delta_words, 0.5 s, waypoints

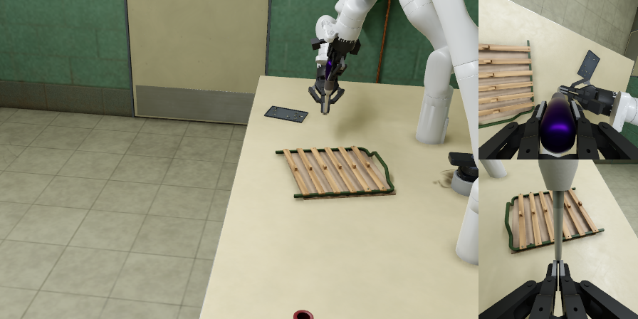R 316 766 1780, -8 69 -72, -99 0 11, 2. L 306 602 1688, -15 93 34, -11 -36 93, 36. Camera 884, 1 48 88, 100 -3 0

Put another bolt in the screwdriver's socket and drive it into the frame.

R down 1 tipaway 0 open 13 L up 1 near 1 tipaway 0 close 36
